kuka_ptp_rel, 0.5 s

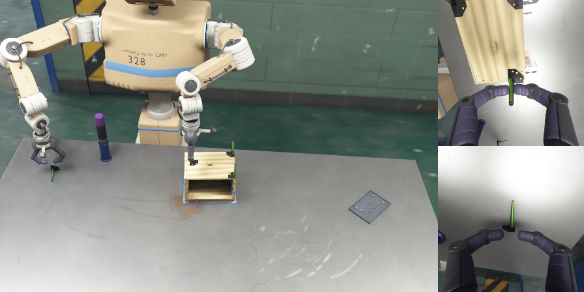R joints 97 46 -131 94 -56 4 -146, 362 -390 61, -6 -1 -100, 21 -98 -1, 21, tips 0 -19 130, 0 18 130. L joints 111 14 -116 85 -71 21 -19, 439 182 216, -1 1 -100, 100 3 0, 4, tips 0 11 129, 0 -9 128. Torso joints 529. Base. Camera 1726 316 1416, -75 -2 -66, -5 100 3

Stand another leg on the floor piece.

R: PTP_REL {A1 0.10, A2 0.04, A3 0.02, A4 0.10, A5 -0.08, A6 0.00, A7 0.04}
R: GRIP(21.4)
L: PTP_REL {A1 -1.65, A2 -4.22, A3 -0.41, A4 -8.79, A5 -0.94, A6 1.80, A7 30.05}
L: GRIP(0.0)
